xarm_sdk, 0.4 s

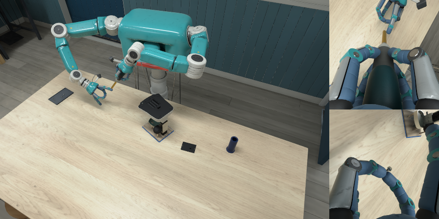R 374 -229 115, 0 80 -59, 98 13 18, 0, tips 0 -6 110, 75 0 122, 0 5 111, -76 0 122. L 377 -92 319, 0 -56 -83, -34 -78 52, 22, tips 0 17 123, 16 0 123, 0 -19 122, -18 0 122. Base. Camera 1212 430 1079, -64 -21 -74, -29 96 -1
right.set_servo_cartesian([374.4, -229.5, 114.7, 163.5, -51.7, 110.8])
right.set_gripper_position(0)
right.move_thumb(0.0, -5.5, 110.4)
right.move_index(75.5, 0.0, 121.7)
right.move_middle(0.0, 5.5, 110.6)
right.move_ring(-75.7, 0.0, 121.9)
left.set_servo_cartesian([376.5, -91.7, 318.8, 147.8, -10.8, -16.9])
left.set_gripper_position(149)
left.move_thumb(0.0, 16.6, 122.7)
left.move_index(16.0, 0.0, 122.9)
left.move_middle(0.0, -18.9, 122.1)
left.move_ring(-18.3, 0.0, 121.9)
base.move(0.0, 0.0, 0.0)

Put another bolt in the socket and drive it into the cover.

right.set_servo_cartesian([375.8, -220.9, 117.1, 163.9, -53.1, 109.9])
right.move_thumb(0.0, 3.3, 103.3)
right.move_index(75.8, 0.0, 121.5)
right.move_middle(0.0, -7.4, 100.2)
right.move_ring(-76.3, 0.0, 121.5)
left.set_servo_cartesian([376.1, -91.6, 319.7, 147.8, -10.8, -16.9])
left.set_gripper_position(51)
left.move_thumb(1.0, -4.3, 109.8)
left.move_index(-16.0, -7.0, 100.9)
left.move_middle(1.0, 14.1, 99.1)
left.move_ring(10.7, -7.0, 102.9)
base.move(0.2, 0.0, 0.0)
